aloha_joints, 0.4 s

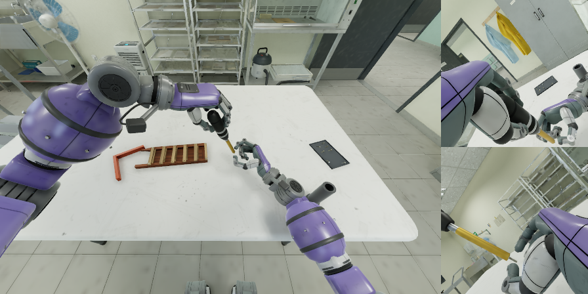R joints 23 20 -15 96 130 -28 -37, 487 -44 892, 20 98 -5, 93 -18 31, 11, tips 17 29 106, 17 65 108, 7 44 74, -10 40 66. L joints 74 40 -39 122 80 -62 -12, 455 5 1054, 18 -37 -91, -25 88 -41, 22, tips 15 -24 124, 24 -62 125, 6 -61 126, -10 -43 56. Torso joints 430. Base. Head 0 50. Camera 164 0 1307, 64 0 -77, 0 -100 0
[1.293, 0.699, -0.672, 2.130, 1.389, -1.075, -0.209, 0.23, 0.015, -0.024, 0.124, 0.024, -0.062, 0.125, 0.006, -0.061, 0.126, -0.010, -0.043, 0.056, 0.401, 0.343, -0.269, 1.678, 2.273, -0.494, -0.648, 0.11, 0.017, 0.029, 0.106, 0.017, 0.065, 0.108, 0.007, 0.044, 0.074, -0.010, 0.040, 0.066, 0.430, 0.000, 0.000, 0.000, 0.000, 0.873]

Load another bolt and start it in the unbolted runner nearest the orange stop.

[1.301, 0.732, -0.640, 2.133, 1.441, -1.088, -0.226, 0.07, 0.017, -0.046, 0.118, 0.022, -0.052, 0.122, 0.006, -0.050, 0.120, -0.010, -0.043, 0.056, 0.426, 0.399, -0.298, 1.674, 2.302, -0.490, -0.632, 0.11, 0.017, 0.028, 0.106, 0.017, 0.065, 0.108, 0.007, 0.044, 0.074, -0.010, 0.040, 0.066, 0.430, 0.000, 0.000, 0.000, 0.000, 0.872]
